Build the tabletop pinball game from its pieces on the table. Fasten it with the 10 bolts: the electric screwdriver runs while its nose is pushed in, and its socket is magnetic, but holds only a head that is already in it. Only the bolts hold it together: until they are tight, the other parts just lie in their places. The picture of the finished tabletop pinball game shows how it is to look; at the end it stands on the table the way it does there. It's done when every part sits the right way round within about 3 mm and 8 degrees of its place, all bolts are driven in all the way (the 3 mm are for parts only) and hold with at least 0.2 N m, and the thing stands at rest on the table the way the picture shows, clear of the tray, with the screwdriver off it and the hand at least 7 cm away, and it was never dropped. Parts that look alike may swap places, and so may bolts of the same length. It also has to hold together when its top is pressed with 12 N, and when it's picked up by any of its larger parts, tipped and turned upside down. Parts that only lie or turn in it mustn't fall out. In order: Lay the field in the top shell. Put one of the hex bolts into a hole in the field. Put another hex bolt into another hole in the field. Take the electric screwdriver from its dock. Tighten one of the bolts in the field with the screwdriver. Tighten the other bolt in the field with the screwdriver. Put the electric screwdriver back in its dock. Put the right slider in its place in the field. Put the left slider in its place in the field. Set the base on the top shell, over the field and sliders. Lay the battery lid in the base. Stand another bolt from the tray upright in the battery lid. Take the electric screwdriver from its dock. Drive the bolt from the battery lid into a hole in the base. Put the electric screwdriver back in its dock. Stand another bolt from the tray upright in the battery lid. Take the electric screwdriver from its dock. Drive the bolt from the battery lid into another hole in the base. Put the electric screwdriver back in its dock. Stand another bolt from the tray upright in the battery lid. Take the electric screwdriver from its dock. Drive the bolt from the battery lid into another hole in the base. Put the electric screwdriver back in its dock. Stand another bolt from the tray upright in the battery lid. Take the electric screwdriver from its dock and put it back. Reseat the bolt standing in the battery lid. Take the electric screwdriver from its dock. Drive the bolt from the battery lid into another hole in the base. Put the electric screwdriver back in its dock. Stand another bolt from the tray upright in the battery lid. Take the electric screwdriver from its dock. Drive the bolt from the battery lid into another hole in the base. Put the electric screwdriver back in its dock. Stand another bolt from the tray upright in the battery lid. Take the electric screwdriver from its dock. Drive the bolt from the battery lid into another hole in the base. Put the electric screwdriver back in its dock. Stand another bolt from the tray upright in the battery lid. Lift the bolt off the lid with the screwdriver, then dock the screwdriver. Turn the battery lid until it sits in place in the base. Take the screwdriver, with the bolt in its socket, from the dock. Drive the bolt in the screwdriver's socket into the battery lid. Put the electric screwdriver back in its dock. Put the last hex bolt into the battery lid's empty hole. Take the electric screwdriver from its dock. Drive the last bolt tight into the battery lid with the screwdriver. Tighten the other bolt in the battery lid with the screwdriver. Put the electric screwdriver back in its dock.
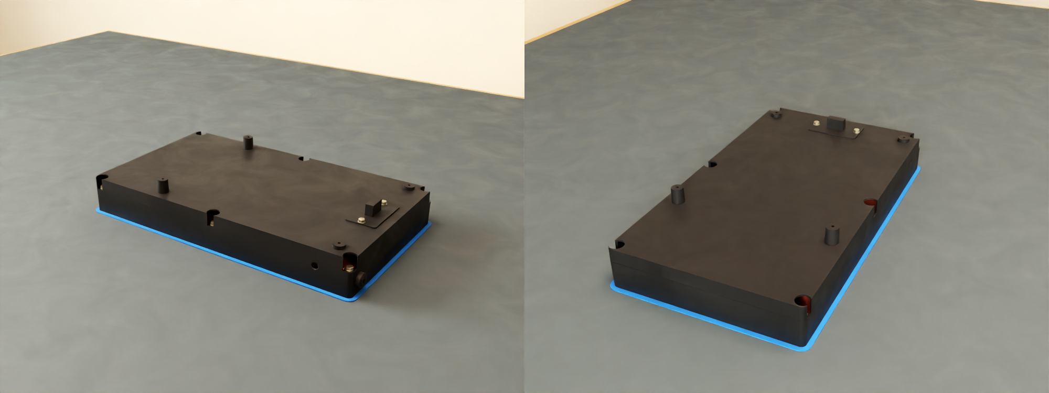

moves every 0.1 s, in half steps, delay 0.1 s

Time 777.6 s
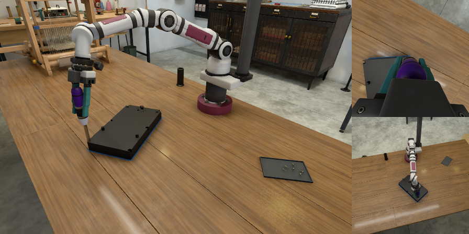C532 R424600411487595471411502546034

R499510502
R499510502
R499512502
hold
hold
